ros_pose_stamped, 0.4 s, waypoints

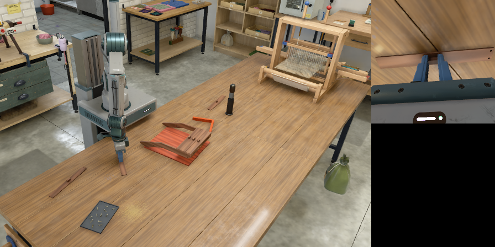R 318 -207 778, 1 0 -100, -84 55 -1, 17. Base. Camera 1355 -1029 1863, -51 66 -55, 77 63 4
pose: {position: {x: 0.3179, y: -0.2067, z: 0.7782}, orientation: {x: -0.477, y: 0.879, z: -0.002, w: 0.003}}
gripper: {position: 0.0167}
base: {forward: 0.0000, left: 0.0000, turn_left: 0.000}

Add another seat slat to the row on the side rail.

pose: {position: {x: 0.3180, y: -0.2069, z: 0.7891}, orientation: {x: -0.476, y: 0.879, z: -0.003, w: 0.003}}
gripper: {position: 0.0000}
